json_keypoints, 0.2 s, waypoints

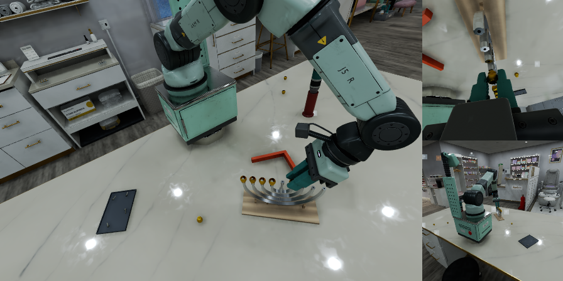R 476 17 897, -35 -38 -85, 73 -68 0, 17. Camera 637 -253 1330, -67 29 -68, 51 84 -15
{"arm": {"points": [518.7, 62.7, 999.9, 462.7, 29.4, 897.4, 490.1, 4.0, 897.5]}}

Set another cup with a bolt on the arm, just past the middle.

{"arm": {"points": [518.1, 64.3, 999.9, 463.2, 29.9, 897.4, 488.3, 6.7, 897.5]}}
